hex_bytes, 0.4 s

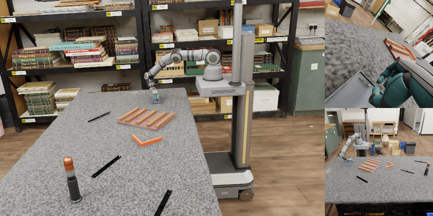R -81 726 2023, 12 99 -8, 20 -10 -97, 3, tips 14 28 91, 15 51 92, 5 36 62. Base. Camera 743, -2 36 93, 100 6 0

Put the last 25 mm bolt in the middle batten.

86B7F5833836833606F77800800800800800800800800800800800800
